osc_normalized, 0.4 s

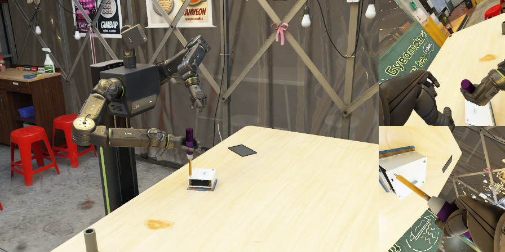R 554 -169 187, 96 6 -26, -9 99 -10, 0, tips 11 40 100, 17 39 104, 3 37 102, -10 38 102, -23 41 91. L 518 -115 345, 0 0 -100, -86 51 0, 31, tips 13 -9 91, 13 -69 92, 6 -36 63, -8 -34 56, -18 -33 50. Base. Camera 1445 -1531 837, -54 78 -31, 83 55 -5

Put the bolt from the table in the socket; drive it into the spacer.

[-0.001, 0.001, -0.018, 0.000, 0.000, 0.000, 0.99, 0.000, 0.000, 0.000, 0.000, 0.000, 0.000, 0.000, 0.000, 0.000, 0.000, 0.000, 0.000, 0.000, 0.000, 0.000, 0.000, 0.000, 0.000, 0.000, 0.000, 0.000, 0.25, 0.000, 0.000, 0.000, 0.000, 0.000, 0.000, 0.000, 0.000, 0.000, 0.000, 0.000, 0.000, 0.000, 0.000, 0.000, 0.000, 0.000, 0.000]
